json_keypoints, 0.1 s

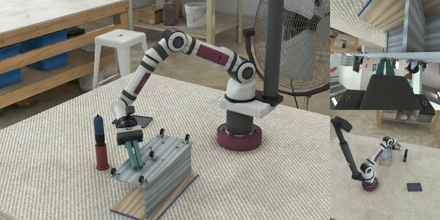R 534 -44 140, 55 73 -39, -80 60 0, 6. Camera 1475 824 887, -71 -57 -41, -61 79 -3
{"arm": {"points": [468.0, -131.7, 186.8, 544.8, -51.4, 139.6, 523.9, -35.8, 139.6]}}

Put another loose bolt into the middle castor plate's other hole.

{"arm": {"points": [468.0, -132.2, 197.4, 543.5, -50.7, 150.5, 524.4, -36.7, 150.0]}}
